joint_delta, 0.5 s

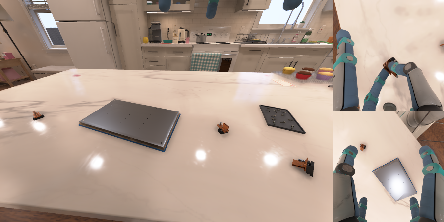R joints 93 33 -54 109 101 -106 7, 351 -48 293, 0 0 -100, 0 100 0, 126, tips 0 -73 123, 72 0 123, 0 72 123, -72 0 123. L joints 37 83 -50 44 -90 79 12, 342 778 69, -12 12 -99, 74 67 0, 2, tips 0 9 123, 83 0 119, 0 -7 123, -85 0 118. Torso joints 406. Base. Camera 165 7 257, 83 7 -56, 8 -100 0

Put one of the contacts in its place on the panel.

L592472490576458573725498t500495497i504500497m500508495r498500498
